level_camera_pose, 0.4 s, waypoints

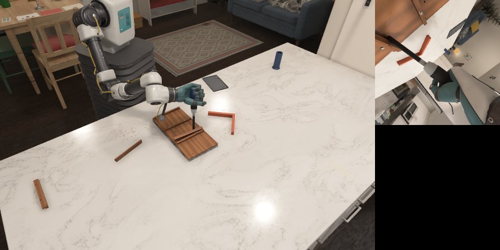R 79 653 880, 95 -1 -31, 29 33 90, 0, tips 35 62 103, 19 35 71, 5 35 70, -9 31 65, -24 37 54. Base. Camera 832, -1 67 74, 100 1 0
R520663470595499469529533590000t500500500i500500500m500500500r500500500l500500500 B500500500

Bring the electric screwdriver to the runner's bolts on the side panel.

R519662475595492471530545584000t499502499i501508484m500510486r499511485l507512501
